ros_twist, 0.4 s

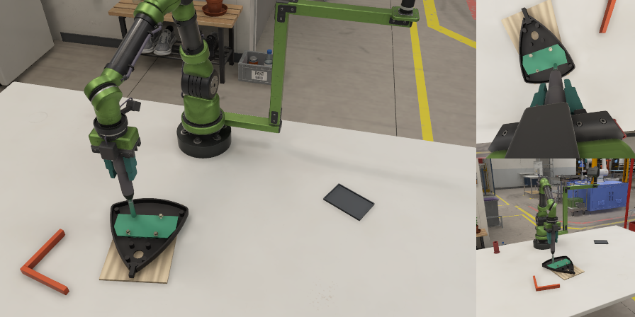R 362 -78 182, -1 0 -100, 6 -100 0, 35. Camera 1006 356 878, -72 -18 -67, -24 97 0

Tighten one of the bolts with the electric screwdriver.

twist: {linear: {x: -0.001, y: 0.000, z: 0.011}, angular: {x: 0.00, y: 0.00, z: 0.00}}
gripper: {position: 0.000}
